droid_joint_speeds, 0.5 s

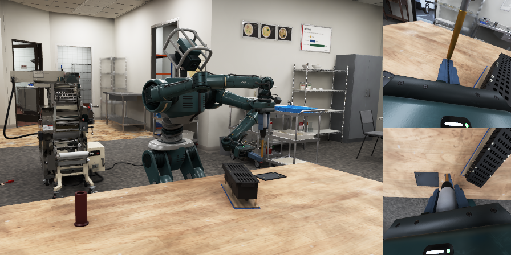R joints 106 -5 -104 49 112 -89 51, 549 39 283, 0 0 -100, 0 -100 0, 35. L joints 81 12 -128 101 -5 -89 -53, 537 38 124, 98 0 -21, 0 -100 0, 2. Torso joints 397. Base. Camera 1454 -1353 502, -70 70 -14, 71 71 2

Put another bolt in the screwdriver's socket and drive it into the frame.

[-0.02, 0.01, -0.01, 0.03, -0.01, 0.03, 0.02, 1.00, -0.21, 0.00, 0.04, -0.16, -0.37, -0.11, -0.01, 0.96, 0.005, 0.000, 0.000, 0.000]
